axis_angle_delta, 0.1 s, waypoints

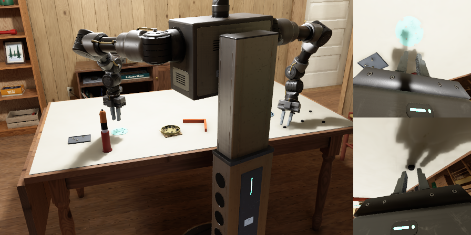R 152 -521 785, -23 45 -86, -89 -45 0, 26. L 557 280 857, 0 0 -100, -82 -57 1, 21. Base. Camera -957 744 1509, 81 -44 -39, -49 -87 -3

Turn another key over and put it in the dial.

right position: 0.0 0.1 -0.6; rotation: -0.93 0.03 -0.37 0.4
left position: -0.1 -0.1 0.0
base: 0.0 0.0 0.1
